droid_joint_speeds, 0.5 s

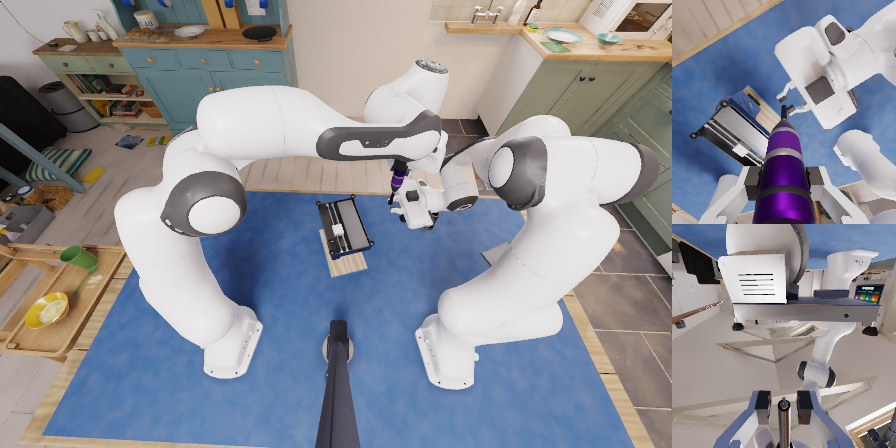R joints 1 14 -5 141 78 97 24, 449 -180 223, -18 98 0, -98 -18 1, 22. L joints 32 19 26 85 -9 77 34, 447 -169 399, 1 0 -100, -42 -91 0, 37. Camera -89 3 901, 55 2 -83, 4 -100 0

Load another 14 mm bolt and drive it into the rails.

[-0.13, 0.08, -0.13, -0.21, -0.48, 0.11, -0.21, 1.00, -0.22, -0.39, -0.05, 0.36, 0.18, -0.01, -0.27, 1.00]
